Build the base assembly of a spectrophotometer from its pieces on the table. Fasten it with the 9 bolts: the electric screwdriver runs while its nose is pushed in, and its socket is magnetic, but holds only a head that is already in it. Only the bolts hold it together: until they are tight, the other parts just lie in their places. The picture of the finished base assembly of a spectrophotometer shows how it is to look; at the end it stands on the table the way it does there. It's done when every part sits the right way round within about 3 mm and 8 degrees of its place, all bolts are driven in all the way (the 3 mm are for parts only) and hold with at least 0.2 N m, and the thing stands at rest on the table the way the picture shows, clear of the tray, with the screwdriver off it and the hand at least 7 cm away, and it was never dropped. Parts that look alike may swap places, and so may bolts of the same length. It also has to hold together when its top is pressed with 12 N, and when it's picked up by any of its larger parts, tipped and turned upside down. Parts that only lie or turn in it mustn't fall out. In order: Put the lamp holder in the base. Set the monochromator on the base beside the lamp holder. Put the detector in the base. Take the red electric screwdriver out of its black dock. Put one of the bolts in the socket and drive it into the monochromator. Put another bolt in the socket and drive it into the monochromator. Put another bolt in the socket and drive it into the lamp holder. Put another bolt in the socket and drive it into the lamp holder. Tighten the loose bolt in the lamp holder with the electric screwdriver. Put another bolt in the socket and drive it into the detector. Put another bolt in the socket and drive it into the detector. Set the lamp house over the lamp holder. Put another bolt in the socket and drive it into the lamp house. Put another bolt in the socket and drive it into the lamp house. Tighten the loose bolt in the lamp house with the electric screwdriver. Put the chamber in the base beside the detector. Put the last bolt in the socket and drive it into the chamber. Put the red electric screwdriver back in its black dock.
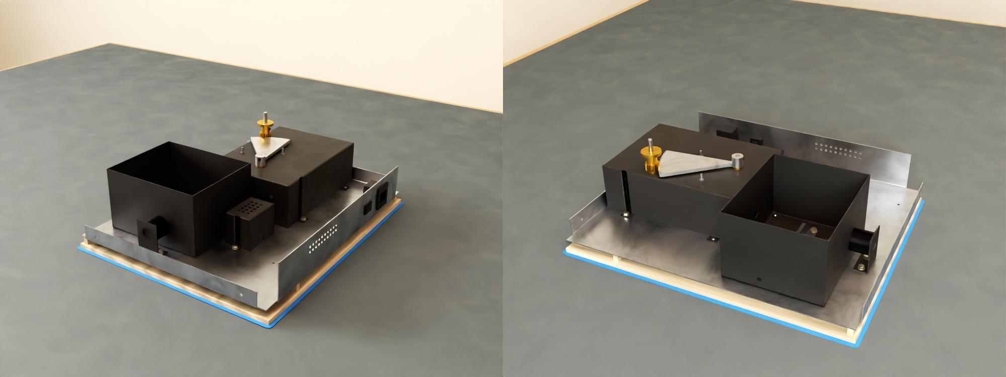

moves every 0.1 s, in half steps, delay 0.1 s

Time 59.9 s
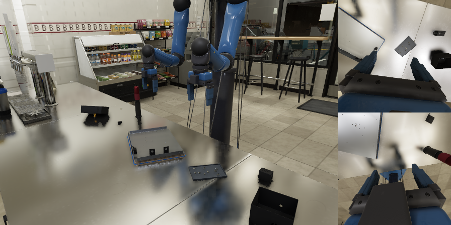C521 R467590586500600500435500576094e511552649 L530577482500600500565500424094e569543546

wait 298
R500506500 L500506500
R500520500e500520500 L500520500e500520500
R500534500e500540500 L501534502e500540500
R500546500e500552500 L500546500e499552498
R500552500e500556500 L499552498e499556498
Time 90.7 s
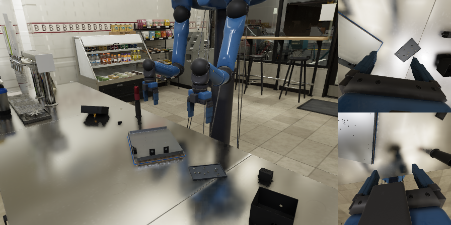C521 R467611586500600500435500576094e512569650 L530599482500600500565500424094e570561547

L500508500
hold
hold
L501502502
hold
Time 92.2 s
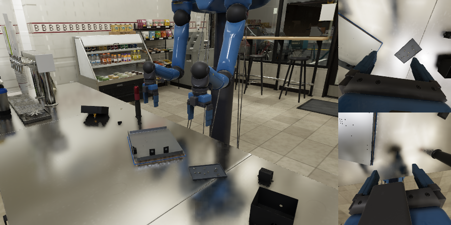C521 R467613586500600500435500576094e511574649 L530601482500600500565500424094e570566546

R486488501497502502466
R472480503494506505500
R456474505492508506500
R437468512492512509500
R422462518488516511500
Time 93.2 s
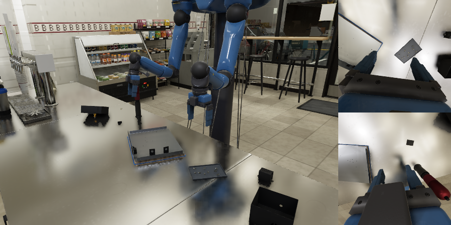C521 R432599598484598487455505589060e502573649 L530601482500600500565500424094e570566546

R420502570500520507500
R424508576501520504500
R432512580500520503500
R440520584501520502500
R447526589504520499500
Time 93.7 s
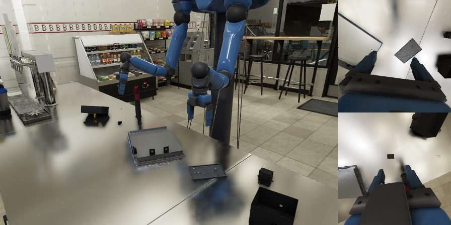C521 R412602620478597490473504596060e495572653 L530601482500600500565500424094e570566546

R455532591505520496500
R462540590504518495500
R470546590502518493500
R475548591502518493500
R481552592503516490500
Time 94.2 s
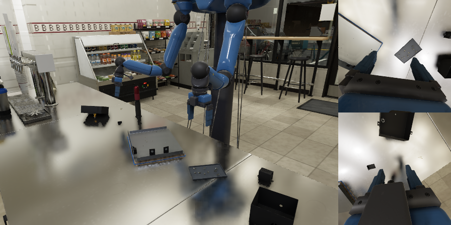C521 R402614645483598496491502600060e490570659 L530601482500600500565500424094e570566546

R488556588503516488500
R495560584503516488500
R502564576503514488500
R505562564502512489500
R507558550500508490500
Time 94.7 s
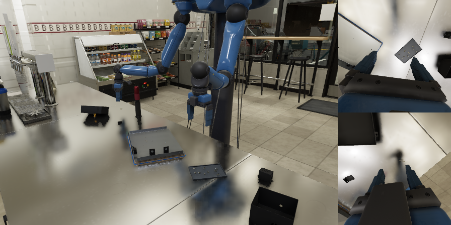C521 R400629666494600500504501600060e485568663 L530601482500600500565500424094e570566546

R505550534501506492500
R503540520501504494500
R503528510500502497500
R502516503
R503508500
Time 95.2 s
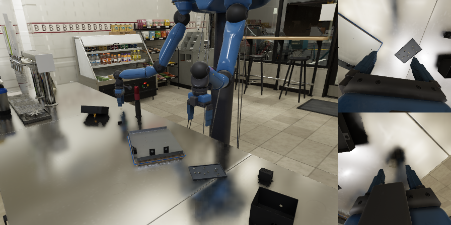C521 R401641673500600500508500600060e480566666 L530601482501600500565500424094e570566546

hold
R500500500
hold
hold
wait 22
R502502499500504500476
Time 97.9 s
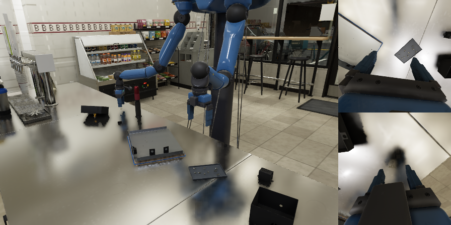C521 R401642673500600500508500600060e480566666 L530601482500600500565500424094e570566546

R504508495500512500500
R507514492500518500500
R511520492500524500500e508510497
R510524493500524500500
R506522495500516500500
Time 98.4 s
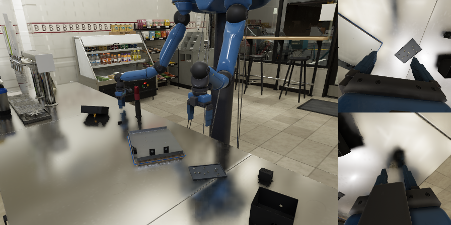C521 R403645671500600500523500597037e481567666 L530601482500600500565500424094e569566546

R503516498
R502510499500502500500
R500504500
hold
R500500500
R500500500500500500464
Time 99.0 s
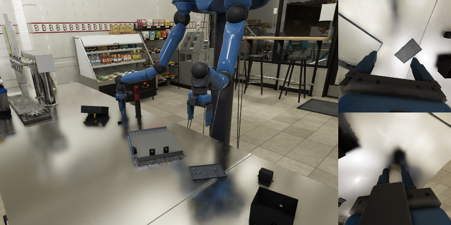C521 R404649670500600500528500596036e480567666 L530601482500600500565500424094e569567546

hold
hold
hold
hold
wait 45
R500494500 L494500502501500502460
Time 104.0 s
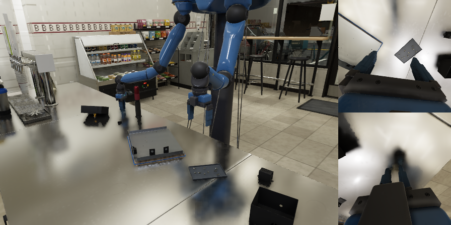C521 R404649670500600500528500596024e480567666 L530601482500600500565500424094e569567546

R500486500 L483500508502500503460
R499478498498498501500 L471498514502500506460
R495468494498496504500 L460498520504500509500
R491462477496490508500 L452498523508500511460
R484464452494478512500 L451496524508498511460
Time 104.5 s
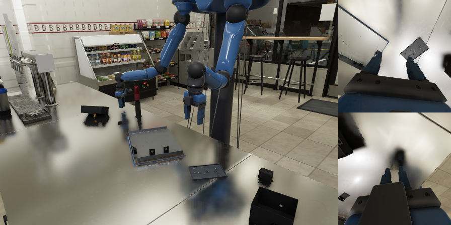C521 R402642668496600498524503597024e483568665 L521601486494600504565507424053e567566546

R480468430490468513500 L451496524507500510465
R484474415486462511500 L452496526507500510500
R492480409486458508500 L453496527508500511500
R498482410486458508500 L453494530508500511500
R501480414485460506500 L454494532510498510500
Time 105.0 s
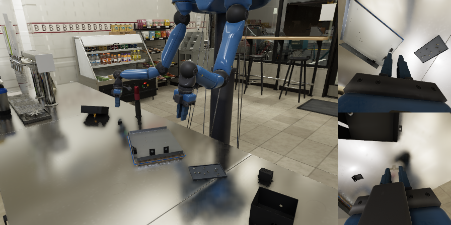C521 R399635647490599486492513599023e485569661 L509600493485598511564518426018e564565546

R506482424488464504500 L457494532510498510500
R506484434489468506500 L458494531510500510500
R506486438489472506500 L459492533512500509500
R507488442490474503500 L458490534510500507500
R507488450492476503500 L459490535510500507500
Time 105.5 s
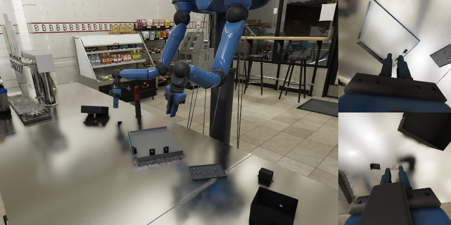C521 R401631626492595471458523588023e484568657 L495598503477595521563531429018e560564547

R508490454492478503500 L460490537512498509500
R511490457492480503500 L462488536513498508500
R512488459492480503500 L461488539512500506500
R512490459492480503500 L464488539512500506500
R511490462492482503500 L464488539513500508500
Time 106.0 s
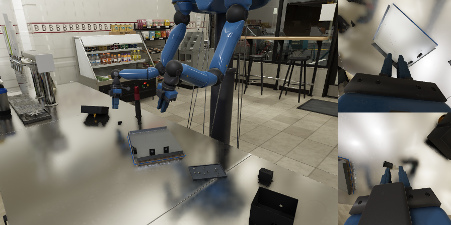C521 R403628614496593464441527576023e484568654 L484595513471590531561543433018e557563548

R511490464494482502500 L465486541515500506500
R512490466494482502500 L467484542514500505500
R513490463492482503500 L467484542514500505500
R514490465492482503500 L469484543514500505500
R515488464492482503500 L469484543515500504500
